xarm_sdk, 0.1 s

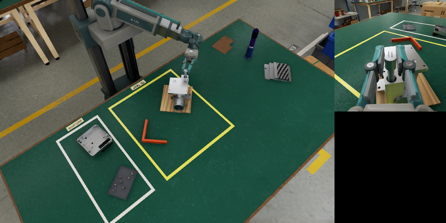R 585 133 174, 57 -82 -1, -82 -57 2, 19. Base. Camera 1283 -489 1185, -45 31 -84, 62 78 -5
arm.set_servo_cartesian([584.6, 133.3, 174.1, 109.3, -88.9, 15.7])
arm.set_gripper_position(164)
base.move(0.0, 0.0, 0.0)

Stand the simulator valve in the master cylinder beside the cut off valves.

arm.set_servo_cartesian([584.6, 133.3, 171.5, 106.8, -89.0, 18.2])
arm.set_gripper_position(1)
base.move(0.0, 0.2, 0.0)
